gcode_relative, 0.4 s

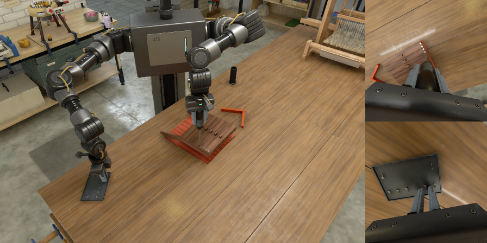R 569 -376 21, 0 0 -100, -99 15 0, 12. L 516 63 232, 0 0 -100, 0 -100 0, 35. Base. Camera 1377 -139 1008, -74 11 -66, 17 98 -3

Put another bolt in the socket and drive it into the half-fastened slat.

T1 G91 G1 X0.4 Y-0.3 Z-4.4 A0.0 B0.0 C0.0 S8.6
T2 G91 G1 X0.4 Y0.0 Z-5.2 A0.0 B0.0 C0.0 S24.6
